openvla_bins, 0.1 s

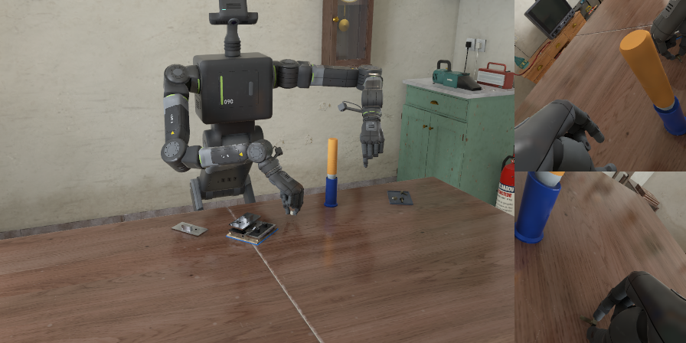R 112 128 1575, 2 95 32, 89 13 -44, 1, tips 15 35 125, 16 59 125, 7 44 71, -10 41 62, -22 39 57. L 370 -34 1650, 2 94 33, 18 -33 93, 18, tips 15 -24 125, 15 -69 125, 7 -44 75, -10 -40 66, -21 -40 59. Base. Camera 671, -2 -94 -33

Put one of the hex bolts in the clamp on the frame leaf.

129 126 127 118 125 130 0 128 128 128 128 128 128 128 128 128 128 128 128 128 128 128 128 128 128 128 128 128 46 128 128 128 128 128 128 128 128 128 128 128 128 128 128 128 128 128 128
